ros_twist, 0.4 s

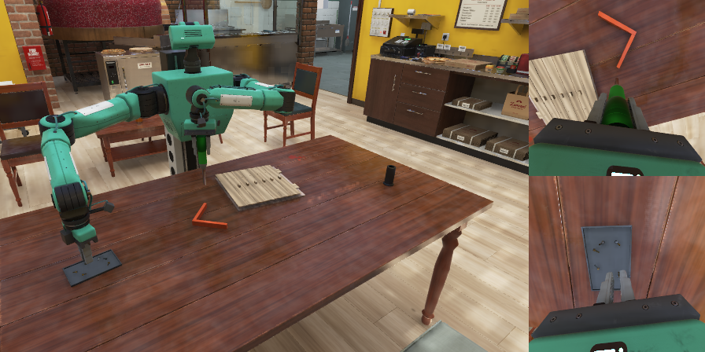R 623 -637 58, -1 0 -100, 97 25 0, 12. L 455 -167 234, -1 0 -100, -51 -86 0, 37. Base. Camera 1598 -678 747, -73 51 -45, 57 82 1

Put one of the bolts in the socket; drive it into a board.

right_twist: {linear: {x: 0.009, y: -0.012, z: -0.021}, angular: {x: 0.01, y: 0.00, z: -0.33}}
right_gripper: {position: 0.012}
left_twist: {linear: {x: 0.000, y: 0.000, z: 0.000}, angular: {x: 0.00, y: 0.00, z: 0.00}}
left_gripper: {position: 0.000}
cmd_vel: {linear: {x: 0.000, y: 0.000}, angular: {z: 0.000}}
